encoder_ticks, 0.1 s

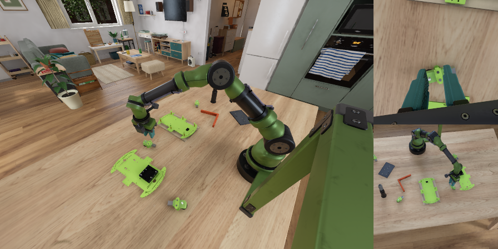R joints -23 45 14 74 -45 72 -88, 479 245 84, 16 -14 -98, -91 -40 -9, 26. Camera 37 439 553, 50 -54 -67, -73 -68 0
1784,2561,2211,2889,1532,2867,1052,26

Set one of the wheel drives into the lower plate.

1709,2594,2197,2852,1495,2878,1091,26
